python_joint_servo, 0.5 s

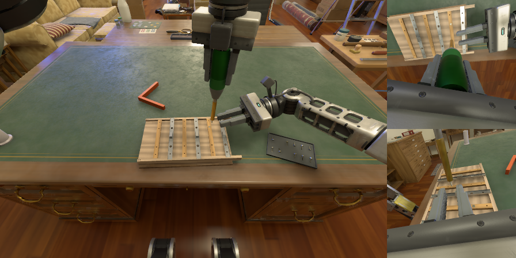R joints 52 44 -68 78 -32 68 -98, 445 -87 106, -18 97 -19, 98 19 1, 19. L joints 109 1 -93 72 -71 94 53, 440 -56 254, -1 1 -100, -31 -95 0, 38. Torso joints 347. Base. Head 0 50. Camera 117 0 455, 64 0 -77, 0 -100 0
right.servo_j([0.907, 0.775, -1.180, 1.365, -0.559, 1.195, -1.709])
right.gripper.move(0.019)
left.servo_j([1.907, 0.019, -1.619, 1.259, -1.232, 1.646, 0.926])
left.gripper.move(0.038)
torso.move(0.347)
base.move(0.000, 0.000, 0.000)
head.move(-0.002, 0.872)

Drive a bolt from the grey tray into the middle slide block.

right.servo_j([1.027, 0.837, -1.219, 1.324, -0.735, 1.386, -1.784])
right.gripper.move(0.014)
left.servo_j([1.886, 0.053, -1.655, 1.407, -1.244, 1.568, 1.021])
left.gripper.move(0.000)
head.move(-0.001, 0.872)
